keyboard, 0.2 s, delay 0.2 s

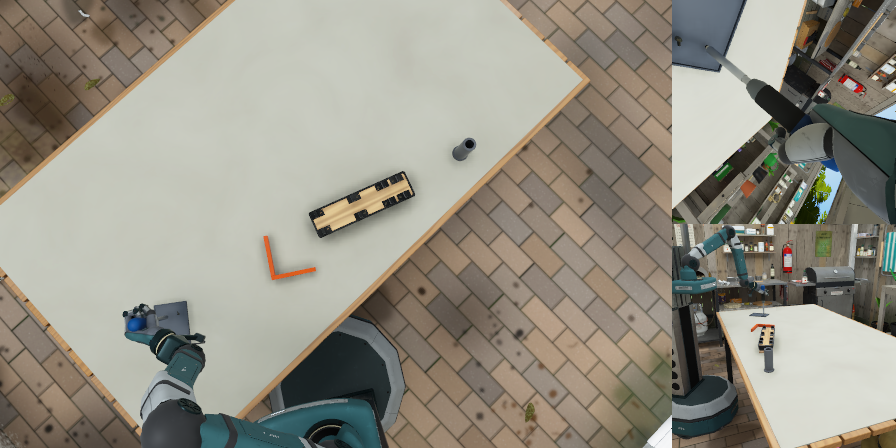R -505 1197 -63, -37 25 89, -87 23 -43, 0, tips 36 63 103, 20 35 71, 6 36 69. Base. Camera 1386, 1 99 11, 100 -1 0

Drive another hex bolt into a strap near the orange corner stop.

> d11 w4 e1
